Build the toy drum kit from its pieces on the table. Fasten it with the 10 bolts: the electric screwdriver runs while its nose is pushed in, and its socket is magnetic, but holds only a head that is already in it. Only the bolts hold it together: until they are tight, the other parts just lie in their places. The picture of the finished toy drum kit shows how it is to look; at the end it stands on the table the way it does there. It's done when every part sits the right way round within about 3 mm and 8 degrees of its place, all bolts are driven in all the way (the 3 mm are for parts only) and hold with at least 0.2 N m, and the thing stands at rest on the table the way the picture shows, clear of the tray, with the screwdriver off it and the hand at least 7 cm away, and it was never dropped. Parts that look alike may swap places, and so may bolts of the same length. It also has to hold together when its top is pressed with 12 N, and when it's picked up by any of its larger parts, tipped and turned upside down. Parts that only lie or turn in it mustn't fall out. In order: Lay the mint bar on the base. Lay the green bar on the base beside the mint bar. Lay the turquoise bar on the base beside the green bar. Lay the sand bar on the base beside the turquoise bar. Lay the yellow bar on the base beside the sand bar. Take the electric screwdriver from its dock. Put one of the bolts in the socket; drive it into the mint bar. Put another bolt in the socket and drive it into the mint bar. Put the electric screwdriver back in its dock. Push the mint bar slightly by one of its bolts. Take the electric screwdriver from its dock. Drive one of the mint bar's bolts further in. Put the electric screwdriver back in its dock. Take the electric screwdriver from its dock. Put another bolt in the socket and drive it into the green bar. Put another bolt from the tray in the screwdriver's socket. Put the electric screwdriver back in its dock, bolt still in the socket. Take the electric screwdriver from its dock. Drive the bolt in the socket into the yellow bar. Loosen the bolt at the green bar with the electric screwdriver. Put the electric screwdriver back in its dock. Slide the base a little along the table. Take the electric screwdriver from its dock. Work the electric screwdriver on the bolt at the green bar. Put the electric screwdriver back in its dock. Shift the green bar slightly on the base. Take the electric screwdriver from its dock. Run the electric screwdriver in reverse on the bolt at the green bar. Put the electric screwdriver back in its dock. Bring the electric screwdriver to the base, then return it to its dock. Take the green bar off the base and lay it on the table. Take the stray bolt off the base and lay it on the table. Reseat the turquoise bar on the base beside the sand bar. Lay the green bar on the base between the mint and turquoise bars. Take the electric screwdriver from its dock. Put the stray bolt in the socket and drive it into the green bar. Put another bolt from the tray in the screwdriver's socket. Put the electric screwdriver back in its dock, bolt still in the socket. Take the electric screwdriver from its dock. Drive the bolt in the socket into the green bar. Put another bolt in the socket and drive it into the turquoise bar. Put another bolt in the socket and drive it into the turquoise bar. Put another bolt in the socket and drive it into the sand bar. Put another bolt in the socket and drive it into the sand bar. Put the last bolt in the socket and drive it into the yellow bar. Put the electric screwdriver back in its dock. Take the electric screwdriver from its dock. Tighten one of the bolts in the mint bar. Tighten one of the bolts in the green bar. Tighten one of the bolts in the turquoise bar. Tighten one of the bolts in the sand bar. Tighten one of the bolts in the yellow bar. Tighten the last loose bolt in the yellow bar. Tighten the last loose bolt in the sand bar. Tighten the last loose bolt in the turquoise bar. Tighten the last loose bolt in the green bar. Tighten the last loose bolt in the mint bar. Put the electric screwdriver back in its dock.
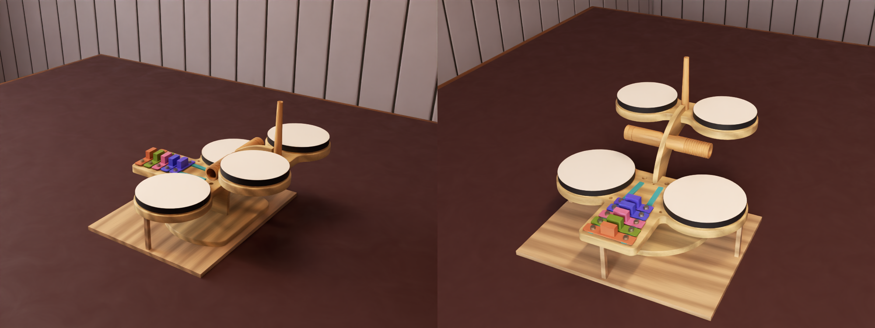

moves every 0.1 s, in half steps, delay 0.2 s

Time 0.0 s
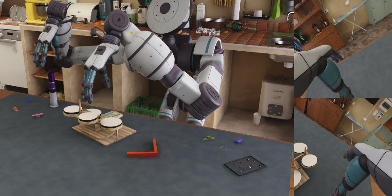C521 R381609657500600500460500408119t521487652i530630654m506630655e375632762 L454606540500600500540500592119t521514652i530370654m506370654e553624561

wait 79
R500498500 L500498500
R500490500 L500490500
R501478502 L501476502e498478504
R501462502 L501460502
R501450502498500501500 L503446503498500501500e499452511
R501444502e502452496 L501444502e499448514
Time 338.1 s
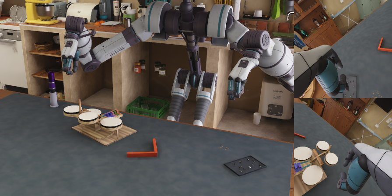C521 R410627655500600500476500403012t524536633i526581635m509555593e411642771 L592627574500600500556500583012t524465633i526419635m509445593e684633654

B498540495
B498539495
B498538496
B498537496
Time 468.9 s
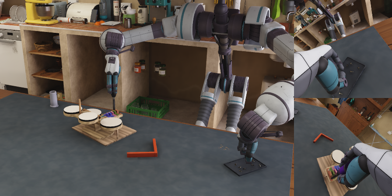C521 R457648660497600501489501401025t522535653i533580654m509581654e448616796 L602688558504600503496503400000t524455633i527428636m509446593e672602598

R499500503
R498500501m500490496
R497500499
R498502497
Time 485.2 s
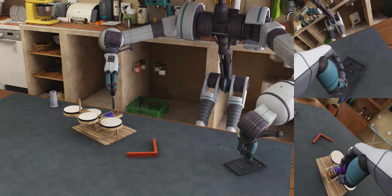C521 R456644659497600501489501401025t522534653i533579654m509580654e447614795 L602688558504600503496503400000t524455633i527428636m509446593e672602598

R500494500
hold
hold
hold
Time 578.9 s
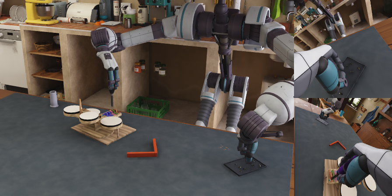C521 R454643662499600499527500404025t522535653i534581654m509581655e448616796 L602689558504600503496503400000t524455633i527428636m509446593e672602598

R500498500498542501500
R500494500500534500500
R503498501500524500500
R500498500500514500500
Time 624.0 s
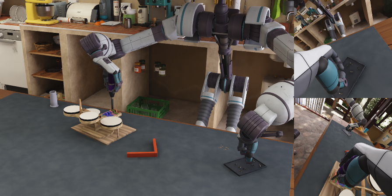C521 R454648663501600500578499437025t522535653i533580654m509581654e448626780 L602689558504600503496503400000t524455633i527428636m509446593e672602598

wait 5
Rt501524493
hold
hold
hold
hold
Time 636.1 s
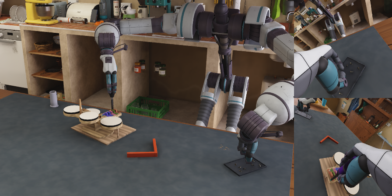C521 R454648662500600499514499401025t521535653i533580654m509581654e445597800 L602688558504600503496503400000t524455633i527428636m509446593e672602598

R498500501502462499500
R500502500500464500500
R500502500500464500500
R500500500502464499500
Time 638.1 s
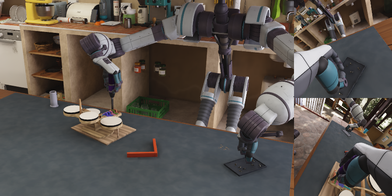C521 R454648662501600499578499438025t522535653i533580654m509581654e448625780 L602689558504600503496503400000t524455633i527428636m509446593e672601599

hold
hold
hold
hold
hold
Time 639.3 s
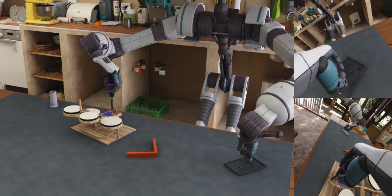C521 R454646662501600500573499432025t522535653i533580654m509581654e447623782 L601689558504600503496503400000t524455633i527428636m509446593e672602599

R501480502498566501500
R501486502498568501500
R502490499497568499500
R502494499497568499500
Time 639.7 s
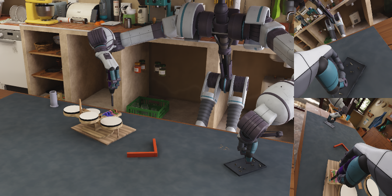C521 R454642662500600500537500407025t522535653i533580654m509581654e447614794 L602688558504600503496503400000t524455633i527428636m509446593e672602599

R503496498498572501500
R504498500498574501500i499491497
R502498499498572501500
R500498500498570501500t501523493
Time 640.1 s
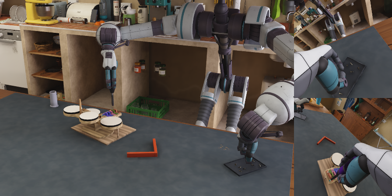C521 R455642662501600500486500401025t522535653i533580654m509581654e447606800 L602689558504600503496503400000t524455633i527428636m509446593e672602599

R499498498499570503500
R499498498499570503500t501524492i498490497
R499498498501568502500
R501496497501568502500t502524492
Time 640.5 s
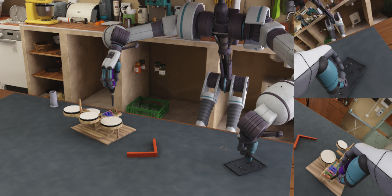C521 R455642662500600499440499420025t522535653i534580654m509581654e447615794 L602689558504600503496503400000t524455633i527428636m509446593e672602599

R501496497501568502500m500488495
R502498496501562502500t502524492m500487495e501546415
R503498498504548502500t502525492e493510436
R502496499504532502500i498489497m499487495e490488457
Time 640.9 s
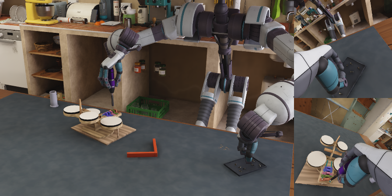C521 R454642661500600498410499456025t522536653i533580654m510582654e448627779 L602689558504600503496503400000t524455633i527428636m509446593e672602598

R500494500503518501500
hold
hold
Rt502524492
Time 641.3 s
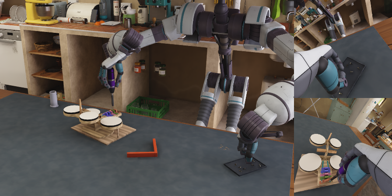C521 R455642661500600499404500471025t522536653i533580654m509582654e447626773 L602689558504600503496503400000t524455633i527428636m509446593e672602599

hold
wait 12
R500500500e496492505
R498502501
R498506501e494482509
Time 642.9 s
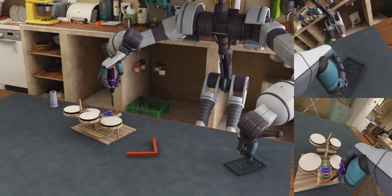C521 R455642661500600500404500470025t522536653i533580654m509582654e447625773 L602689558504600503496503400000t524455633i527428636m509446593e672602598

R500512500e493480511
R500514500
R498512501e496492509
R500510500498500501500
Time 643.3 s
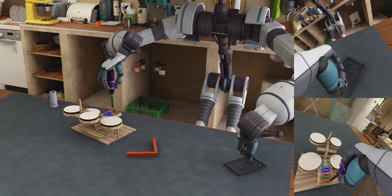C521 R454645661499600500404499471025t522536653i533580654m509582654e446622775 L602689558504600503496503400000t524455633i527428636m509446593e672602598

R500504500
R501502502
hold
hold
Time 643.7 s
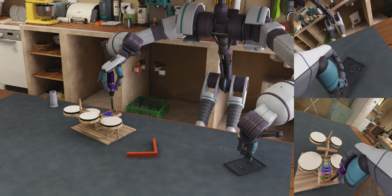C521 R454646661499600499404499471025t522536653i533580654m509582654e446622776 L602689558504600503496503400000t524455633i527428636m509446593e672602598

hold
hold
hold
hold
Rt501524492
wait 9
R500498500
R500500500
hold
R500502500
hold
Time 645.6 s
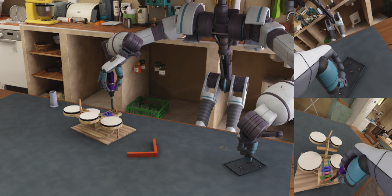C521 R454647661499600499404499471025t522536653i533580654m509582654e446622776 L602689558504600503496503400000t524455633i527428636m509446593e672602598

R500502500
hold
Rm500486495
R500500500500488500500
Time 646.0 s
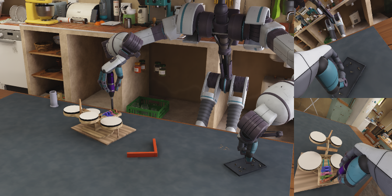C521 R454647661499600499404499471025t522536653i533580654m509582654e446622776 L602689558504600503496503400000t524455633i527428636m509446593e672602598

R500500500500474500500
R501500502500466500500
R501500502500462500500
R498500501500462500500
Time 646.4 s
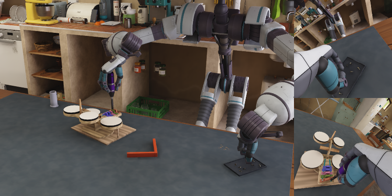C521 R454647661499600499410499457025t522536653i533580654m510582654e445618781 L602689558504600503496503400000t524455633i527428636m509446593e672602598

R498500501499462498500i499490497
R498498501499462498500
R497498499499462498500
R499500498499464498500i498490497
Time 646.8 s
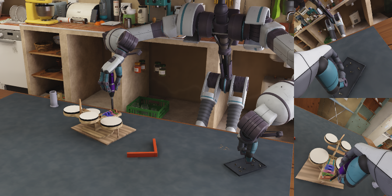C521 R454647661499600500425499434025t521536653i534580654m510582655e445610790 L602689558504600503496503400000t524455633i527428636m509446593e672602598

R501500497497464499500
R502500499497462499500
R503498501499462498500
R501498502499462498500
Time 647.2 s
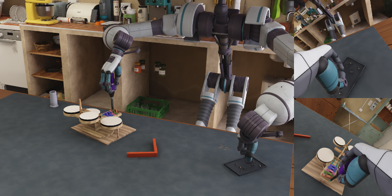C521 R454647661499600499445499416025t521536653i534580654m510582655e445602797 L602689558504600503496503400000t524455633i527428636m509446593e672602598

R498500501499462498500
R498500501499462498500t502523493
R498500501499464498500
R497500499499464498500
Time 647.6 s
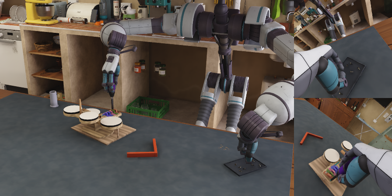C521 R454647661500600499470499405025t521536653i534580654m510582655e445595801 L602689558504600503496503400000t524455633i527428636m509446593e672602598

R497500499499462498500
R499500498500462500500
R501500497500464500500
R502500499499464498500t503523493
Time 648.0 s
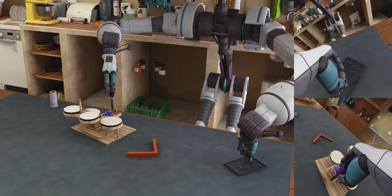C521 R454647661500600499497499400025t521536653i534580654m510582655e445594801 L602689558504600503496503400000t524455633i527428636m509446593e672602598

R500500500499464498500
R500500500500464500500m499486494
R500500500500462500500
R500498500500462500500
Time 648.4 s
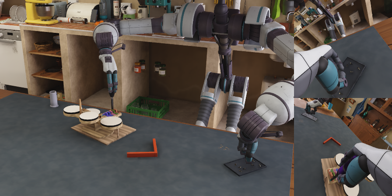C521 R454647661500600499523499403025t523536653i534580654m510581654e445597799 L602689558504600503496503400000t524455633i527428636m509446593e672602598

R500498500502464499500t501524492
R500500500502464499500
R500500500502464499500
R500500500500464500500t501525492
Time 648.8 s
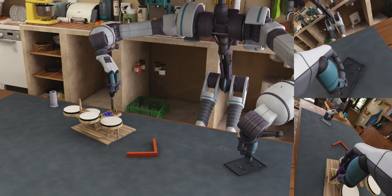C521 R454647661501600499548499413025t523536653i534580654m509581654e445604794 L602689558504600503496503400000t524455633i527428636m509446593e672602598

R500500500500462500500
R500500500502462499500
R500500500502464499500
R500500500503474501500
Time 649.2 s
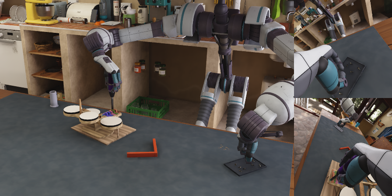C521 R454647662501600499570498429025t523536653i534580654m509581654e445612787 L602688558504600503496503400000t524455633i527428636m509446593e672602598

R502500499
hold
R500500500
hold
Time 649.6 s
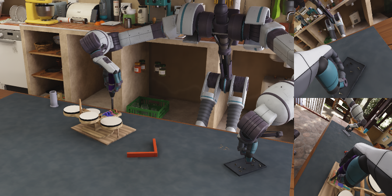C521 R454647661501600500578499438025t523536653i534580654m509581654e445615783 L602689558504600503496503400000t524455633i527428636m509446593e672602598

Rt501524492
hold
hold
hold
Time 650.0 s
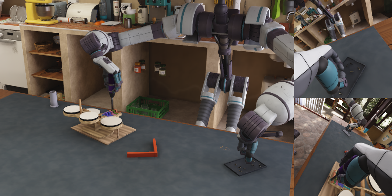C521 R454648661501600500578499437025t523536653i534580654m509581654e445615783 L602689558504600503496503400000t524455633i527428636m509446593e672602598

hold
hold
hold
hold
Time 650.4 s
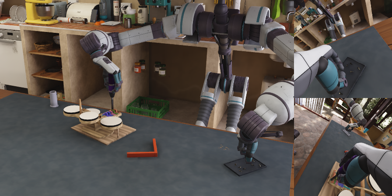C521 R454648661501600500578499437025t523536653i534580654m509581654e445615783 L602689558504600503496503400000t524455633i527428636m509446593e672602598

hold
Rt500525492
hold
hold
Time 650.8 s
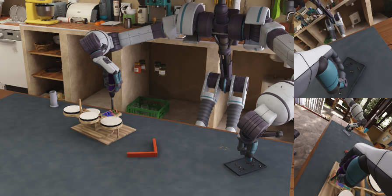C521 R454648661501600500578499437025t522536653i534580654m509581654e445615783 L602689558504600503496503400000t524455633i527428636m509446593e672602598

Rt501524492
hold
hold
hold
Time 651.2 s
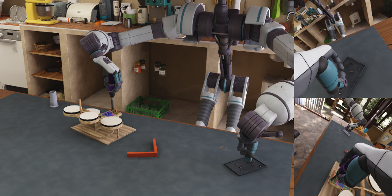C521 R454648661501600500578499437025t522536653i534580654m509581654e445615783 L602689558504600503496503400000t524455633i527428636m509446593e672602598

hold
hold
hold
hold
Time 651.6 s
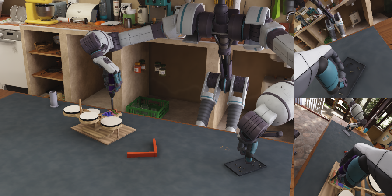C521 R454648661501600500578499437025t522536653i534580654m509581654e445615783 L602689558504600503496503400000t524455633i527428636m509446593e672602598

Rm499486494
hold
hold
hold
